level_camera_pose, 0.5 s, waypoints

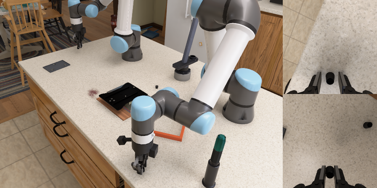R -425 670 1591, 0 100 0, 34 0 94, 15. L 10 733 593, 0 100 0, 41 0 91, 32. Camera 761, 1 57 82, 100 -1 0
R394667648500600500534500594015 L502683398500600500541500591032

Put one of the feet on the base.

R419662616501600500534500594010
